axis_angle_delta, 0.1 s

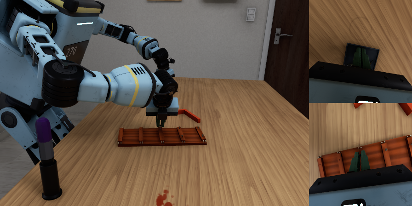R 496 -178 43, -9 50 -86, 99 17 0, 6. L 489 430 18, 26 23 -94, 67 -75 1, 2. Base. Camera 581 -1079 431, -11 94 -32, 99 12 1

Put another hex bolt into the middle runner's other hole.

right position: -0.1 -0.1 0.0; gripper: 0.0
left position: 0.0 0.0 -0.1; rotation: -0.49 0.87 -0.06 0.2; gripper: 0.0
